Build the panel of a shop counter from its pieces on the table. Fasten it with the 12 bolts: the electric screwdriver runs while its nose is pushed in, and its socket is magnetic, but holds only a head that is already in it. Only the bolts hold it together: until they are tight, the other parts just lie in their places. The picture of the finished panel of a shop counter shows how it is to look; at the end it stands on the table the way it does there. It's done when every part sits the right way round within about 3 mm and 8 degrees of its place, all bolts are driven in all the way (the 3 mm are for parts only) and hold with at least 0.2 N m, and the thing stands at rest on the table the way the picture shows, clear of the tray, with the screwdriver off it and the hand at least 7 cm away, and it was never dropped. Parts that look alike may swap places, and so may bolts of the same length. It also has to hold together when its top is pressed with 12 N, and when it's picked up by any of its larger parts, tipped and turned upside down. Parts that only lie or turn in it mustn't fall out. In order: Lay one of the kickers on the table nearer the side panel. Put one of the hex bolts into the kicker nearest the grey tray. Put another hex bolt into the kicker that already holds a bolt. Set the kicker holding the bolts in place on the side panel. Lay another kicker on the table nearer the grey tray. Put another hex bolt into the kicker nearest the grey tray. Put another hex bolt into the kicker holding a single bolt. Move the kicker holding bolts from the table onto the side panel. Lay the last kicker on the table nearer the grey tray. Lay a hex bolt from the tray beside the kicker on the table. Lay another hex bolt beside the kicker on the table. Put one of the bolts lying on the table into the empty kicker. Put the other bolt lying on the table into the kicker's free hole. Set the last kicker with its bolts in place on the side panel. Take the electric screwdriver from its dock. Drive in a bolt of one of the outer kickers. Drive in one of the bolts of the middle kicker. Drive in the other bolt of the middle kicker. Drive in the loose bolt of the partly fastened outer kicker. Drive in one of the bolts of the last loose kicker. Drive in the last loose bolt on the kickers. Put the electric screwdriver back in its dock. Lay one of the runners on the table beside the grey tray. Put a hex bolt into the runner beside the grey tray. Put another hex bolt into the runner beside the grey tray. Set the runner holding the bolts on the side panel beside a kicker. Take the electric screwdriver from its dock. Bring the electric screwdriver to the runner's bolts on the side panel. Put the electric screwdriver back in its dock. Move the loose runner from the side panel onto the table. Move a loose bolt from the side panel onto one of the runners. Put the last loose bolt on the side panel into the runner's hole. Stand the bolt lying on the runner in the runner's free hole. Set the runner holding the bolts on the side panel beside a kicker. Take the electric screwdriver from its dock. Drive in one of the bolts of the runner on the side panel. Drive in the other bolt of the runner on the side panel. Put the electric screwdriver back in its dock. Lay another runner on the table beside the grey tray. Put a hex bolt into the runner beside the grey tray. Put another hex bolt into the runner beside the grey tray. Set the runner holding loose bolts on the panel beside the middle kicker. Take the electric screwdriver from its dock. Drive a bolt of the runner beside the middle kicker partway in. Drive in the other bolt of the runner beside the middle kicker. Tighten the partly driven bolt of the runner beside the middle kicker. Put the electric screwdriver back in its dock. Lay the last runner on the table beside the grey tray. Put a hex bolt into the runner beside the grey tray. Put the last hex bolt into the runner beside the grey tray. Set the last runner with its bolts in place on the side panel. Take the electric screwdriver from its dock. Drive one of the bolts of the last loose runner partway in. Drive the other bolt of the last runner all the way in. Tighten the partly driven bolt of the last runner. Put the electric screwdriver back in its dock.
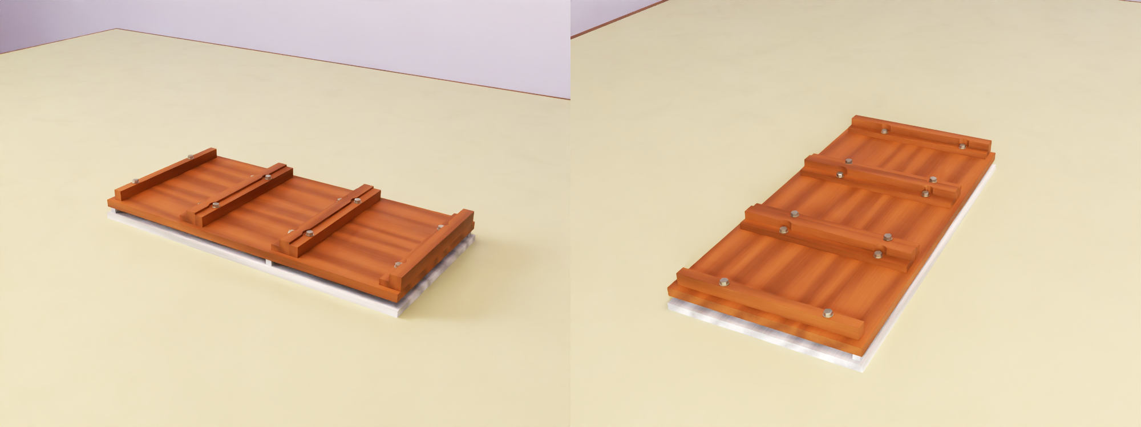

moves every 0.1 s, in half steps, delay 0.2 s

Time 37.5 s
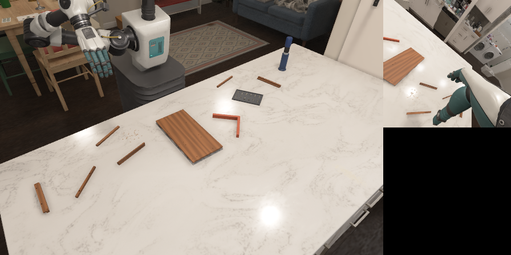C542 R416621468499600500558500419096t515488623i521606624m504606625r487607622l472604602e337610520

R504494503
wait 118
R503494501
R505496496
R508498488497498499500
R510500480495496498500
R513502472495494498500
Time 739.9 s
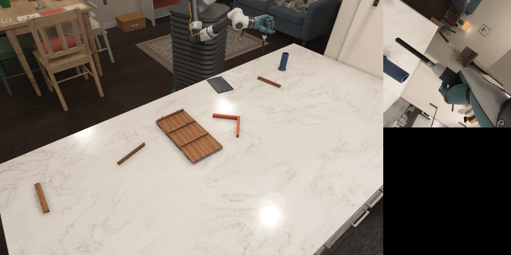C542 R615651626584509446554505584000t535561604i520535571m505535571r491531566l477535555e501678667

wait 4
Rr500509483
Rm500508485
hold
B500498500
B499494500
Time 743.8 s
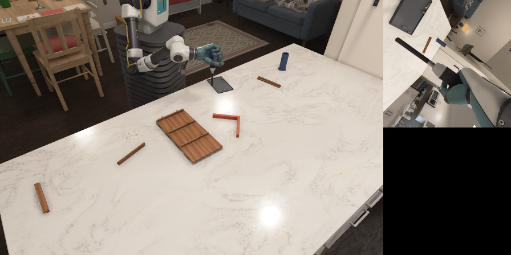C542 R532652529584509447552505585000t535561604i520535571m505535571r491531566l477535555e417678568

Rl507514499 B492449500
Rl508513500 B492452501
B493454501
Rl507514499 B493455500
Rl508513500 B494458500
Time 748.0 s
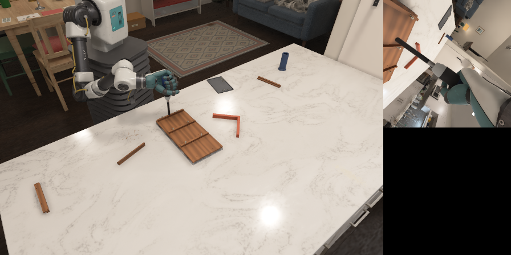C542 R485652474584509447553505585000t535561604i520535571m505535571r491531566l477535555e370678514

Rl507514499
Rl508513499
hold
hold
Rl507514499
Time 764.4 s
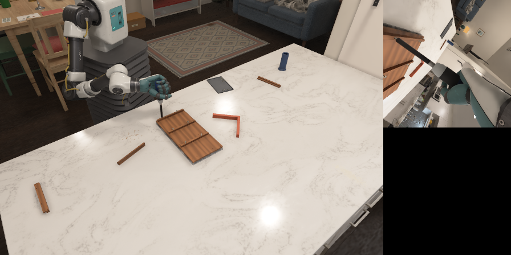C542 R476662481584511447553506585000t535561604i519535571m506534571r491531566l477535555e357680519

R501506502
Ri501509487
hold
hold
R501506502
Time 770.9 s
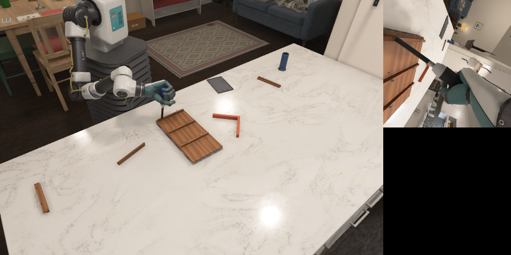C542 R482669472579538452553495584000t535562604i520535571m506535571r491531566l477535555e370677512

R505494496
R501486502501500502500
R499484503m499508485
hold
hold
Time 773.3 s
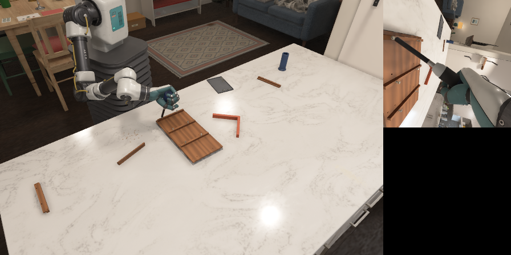C542 R484670469577548457554489584000t535562604i520535571m506535571r491531566l477535555e374675509

R508466494489488492500
R512466492483484488500
R515468489480482485500i501509486
R516474488478482481500
R516476488480482481500
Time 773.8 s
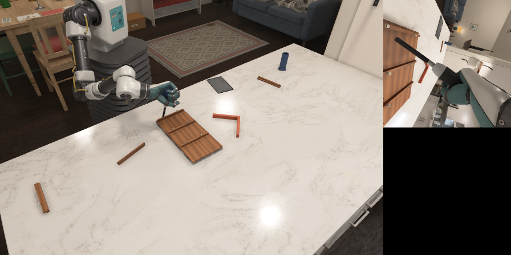C542 R486663467583538460546494589000t535562604i520535571m506535571r491531566l477535555e375672505

R515482489480484481500
R514486491481486482500
R511490495483488483500
R508492498488490488500
R504494500492494493500
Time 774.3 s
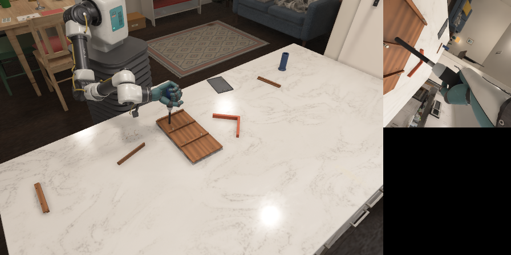C542 R491658464593517467533503594000t535562604i520535571m506534571r491531566l477535555e378669502

R503496501496496497500
hold
hold
hold
hold
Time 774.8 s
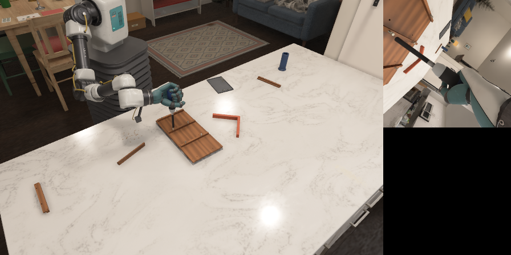C542 R492658464595510470529506595000t535562604i520535571m506534571r491531566l477535555e378668501

hold
hold
Rm499508485
hold
hold
hold
hold
hold
Rm499508486
hold
hold
hold
hold
hold
Rm500508486
hold
hold
hold
hold
Rr498509484
hold
hold
Rr499509484
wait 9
Rr500509484
hold
hold
hold
Rm499508486
Rr499509484
hold
hold
hold
Ri500509486
R497498504
R497502504l507513499
R496504506
R496506506
R496506506i501509486
R500506504
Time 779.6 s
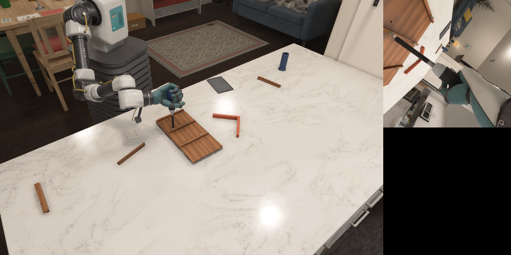C542 R492659464595510470529506595000t535562604i519535571m505534570r491531566l477535555e378668501

R500502504
R500500504
hold
hold
hold
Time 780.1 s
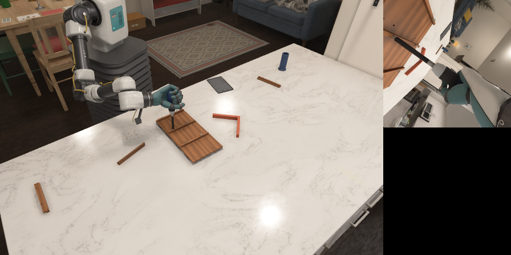C542 R492661464595510470529506595000t535562604i520535571m505534570r491531566l477535555e377669502

hold
hold
hold
hold
R497496504
hold
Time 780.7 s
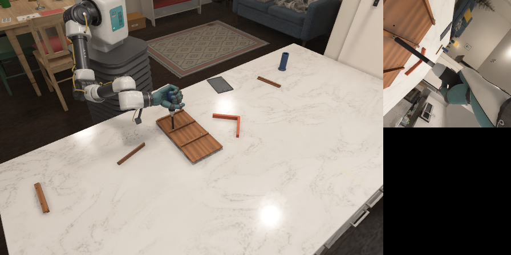C542 R492661464595510470529506595000t535562604i520535571m505534570r491531566l477535555e377669502

R499500503m500508486
R499502503r499509484
R501504502
R501504502
R501504502
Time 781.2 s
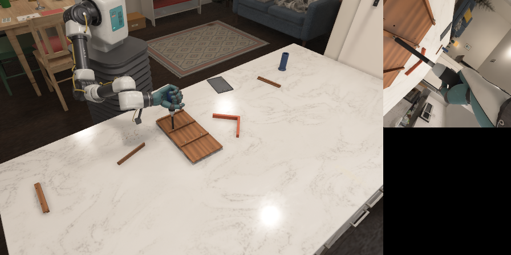C542 R492661464595510471529506595000t535562604i520535571m506534571r491531566l477535555e378669502

R501504502
R501504502
R501504502
R499504503
R499504503
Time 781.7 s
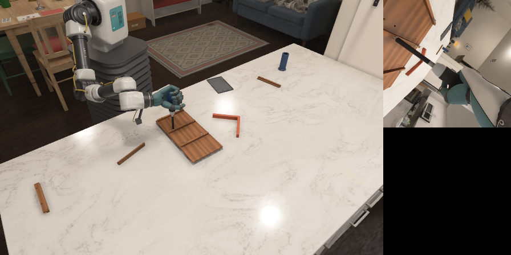C542 R492661464595511470529506596000t535562604i520535571m506534570r491531566l477535555e378669502

R499506503
hold
hold
hold
hold
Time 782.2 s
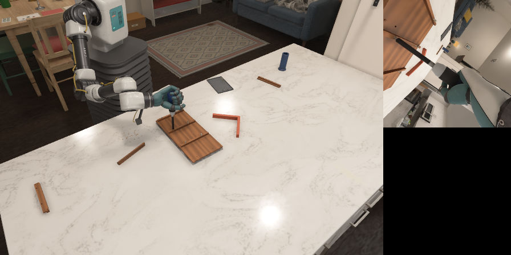C542 R492662464595511471529506596000t535562604i520535571m506534570r491531566l477535555e379669502

hold
hold
hold
hold
hold
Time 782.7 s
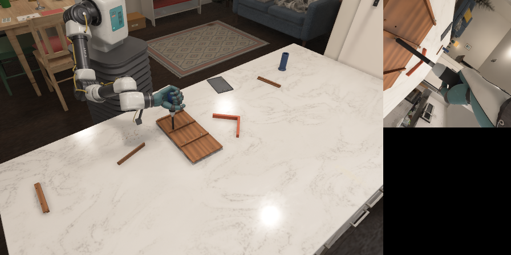C542 R492662464595511471529506596000t535562604i520535571m506534570r491531566l477535555e379669502

hold
hold
hold
hold
R499504503
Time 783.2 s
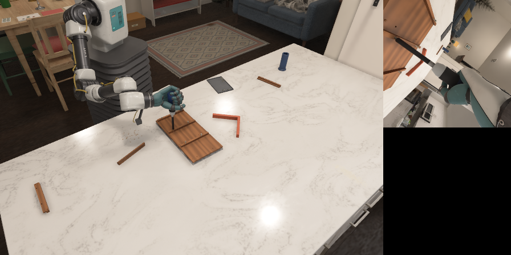C542 R492662464595511471529506596000t535562604i520535571m506534570r491531566l477535555e379669502

hold
R499506503
Rm499509487
hold
hold
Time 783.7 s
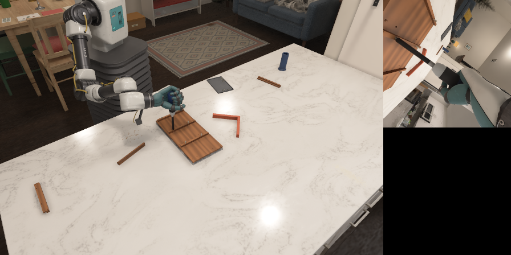C542 R492662464595511471529506596000t535562604i520535571m505535571r491531566l477535555e379669502

hold
R499506503
Rm500508486
hold
hold
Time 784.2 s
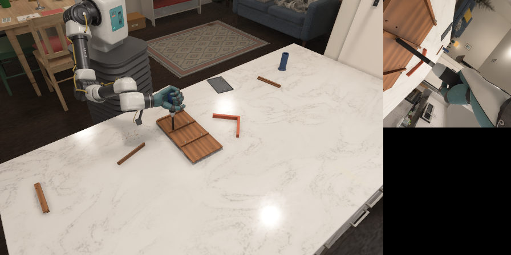C542 R492662464595511471529506596000t535562604i520535571m505535571r491531566l477535555e379669502

hold
hold
R497506504
Ri502509486
hold
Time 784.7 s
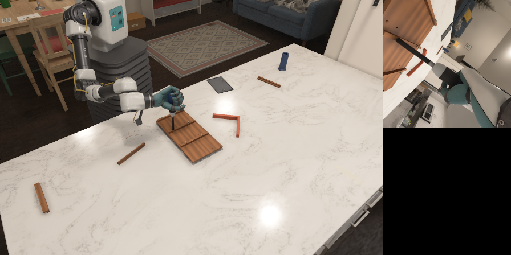C542 R492663464595511471529506596000t535562604i520535571m505535571r491531566l477535555e379669502

R499504503
Ri501509486
R499506503
hold
hold
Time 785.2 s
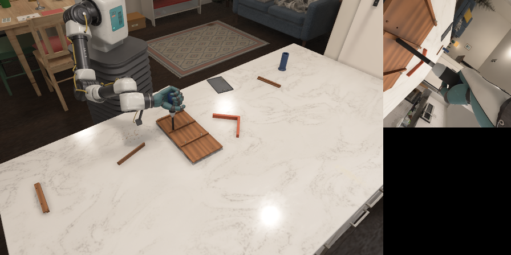C542 R492663464595511471529506596000t536562604i520535571m506535571r491531566l477535555e379669502

hold
hold
hold
Rl507512499
R499506503
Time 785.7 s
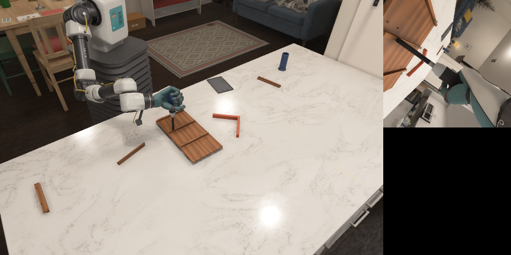C542 R492663464595511471529506596000t536562604i520535571m506535571r491531566l477535555e379669502

hold
hold
hold
hold
R497506504r500509484
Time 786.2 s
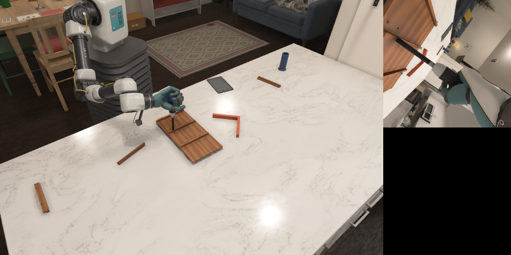C542 R492663464595511471529506596000t536562604i520535571m506535571r491531566l477535555e379669502

Ri500509486m500508485
hold
hold
hold
hold
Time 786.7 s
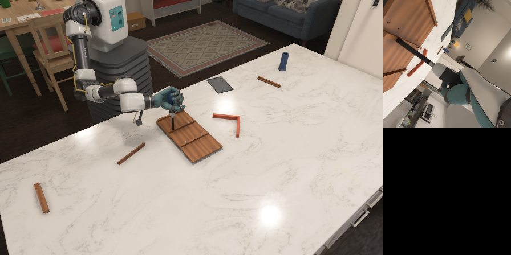C542 R492663464595511471528506596000t535562604i519535571m506535571r491531566l477535556e379669502

R499506503i501509486r499509484
hold
hold
hold
Rm499508485
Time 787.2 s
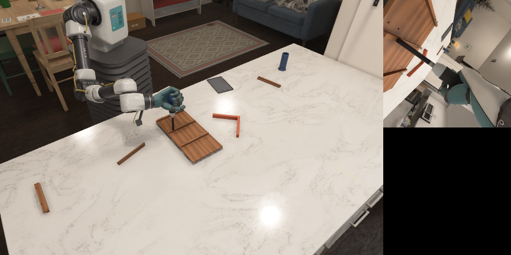C542 R492663464595511471529506596000t535562604i519535571m506535571r491531566l477535555e379669502

hold
hold
hold
Rl507512498
hold
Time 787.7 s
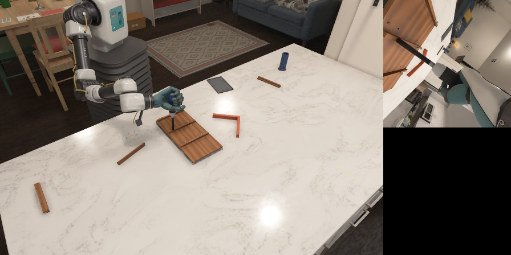C542 R492663464595511471529506596000t535562604i519535571m505534570r491531566l477535555e379669502

hold
Rm500508486
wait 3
R499504503
R501500502i502509486
R508500498502502504500
R520504491507502515500
R533510485511500524500
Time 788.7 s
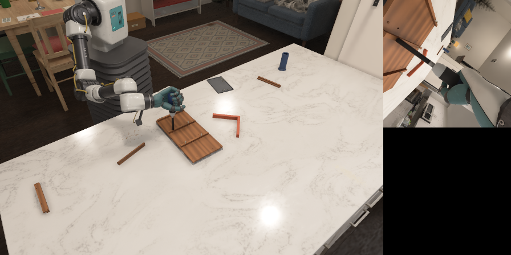C542 R493663464595513470529506595000t536562604i520535571m506534570r491531566l477535555e380669502

R539518480516500530500
R542524476516500534500i501509486
R542526476516500534500l507512499
R538524482513500532500
R526512490508500523500
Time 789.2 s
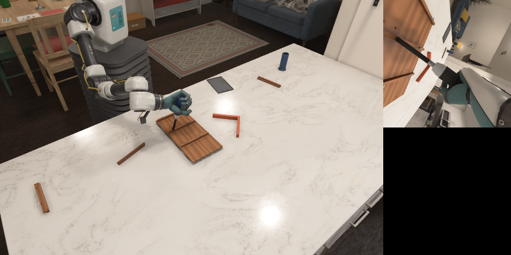C542 R502669459588540474528501596000t536562604i520535571m506534570r491531566l477535555e399661502

R512500497503500512500
R503488501500500504500
R499484503498500501500
hold
hold
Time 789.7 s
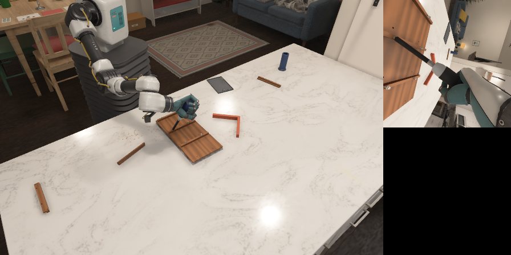C542 R505671457583551476529499596000t536562604i520535571m506534570r491531566l477535555e406656501

Ri500509486m499508486
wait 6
R499494503
hold
hold
hold
hold
Ri501509485
R498492505m499509487
R499486507
R499478512498500496500
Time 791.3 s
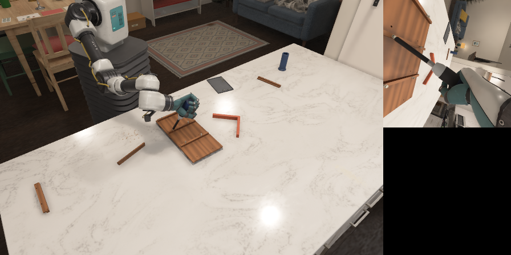C542 R505670457583551476528500596000t535562604i520535571m505534570r491531566l477535555e406656501

R500470520496500491500r498509484
R503466530491500486500
R504462542488498479500
R507464552485498472500m500508486r499509484
R506468557485500467500l506512499
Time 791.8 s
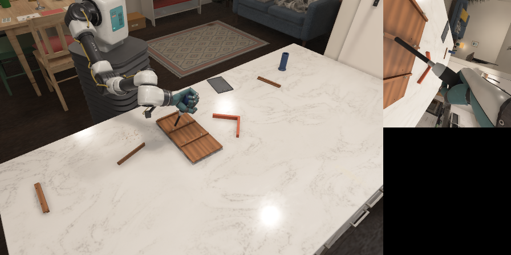C542 R506664462587541473528502596000t535562604i520535571m505535571r491531566l477535555e403661504

R506474555485500467500
R506482550486500471500
R505488540491500476500i501509486
R505492529494500483500
R503492516496500491500
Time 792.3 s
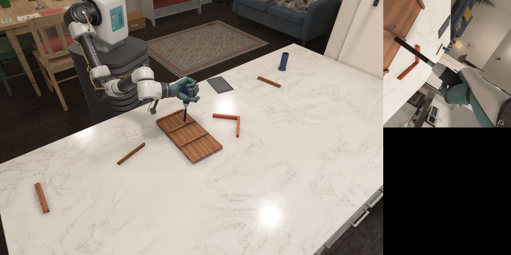C542 R508658474594515470529506595000t535562604i520535571m506535571r491531566l477536555e397671511

R502494508498500496500
R500496504
hold
hold
R499494503
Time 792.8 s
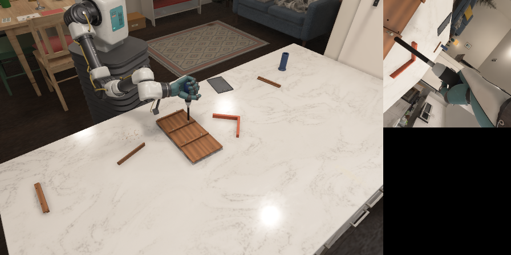C542 R508657476595509470530506595000t535562604i520535571m506535571r491531566l477536555e396672513

hold
hold
hold
Rr500509484
hold
Rl506511499
hold
hold
Rr499509484
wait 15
Rm499508486r498509484
hold
hold
hold
Rr499509484
hold
Rl505511498
hold
hold
hold
hold
Rm500508486
hold
hold
R499500503r500509484
R499504503l505510498
R497508504
R497506504
R499504503r499509484
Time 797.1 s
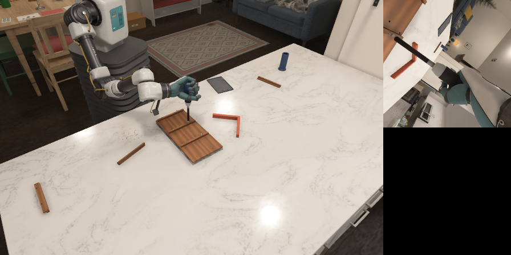C542 R508659476595509470530506595000t535562604i520535571m506535570r491531566l477535555e395672513

R501502502
hold
R501500502
hold
Ri502509486
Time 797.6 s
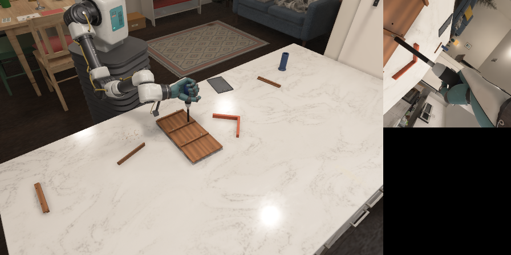C542 R508660476595510470530506595000t535562604i520535571m506535570r491531566l477535555e395672513

hold
hold
hold
Ri501509486
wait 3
R499500503m499508486
R499502503
R501504502
R502506504
Ri501509486
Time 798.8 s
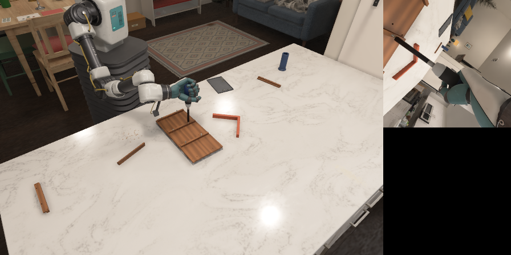C542 R509660475595510470530506595000t536562604i520535571m505534570r491531566l477535555e396672513

R501504502
R503504501
Rr498509484
R501506502
hold
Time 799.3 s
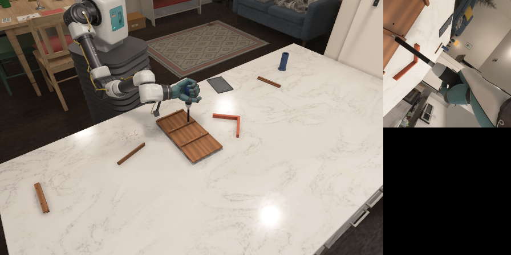C542 R509661475595511470530506595000t536562604i520535571m505534570r491531566l477536555e397672513

Rr499509484
hold
R499506503i500509486
hold
hold
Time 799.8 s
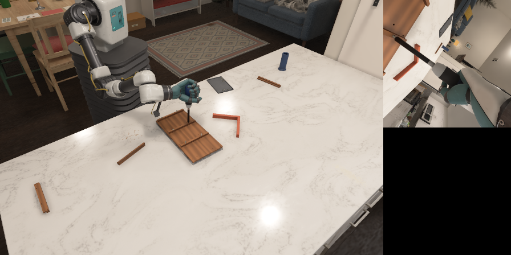C542 R509661475595511470530505595000t535562604i519535571m505534570r491531566l477535555e397672513

Ri501509486m500508486
hold
hold
hold
hold
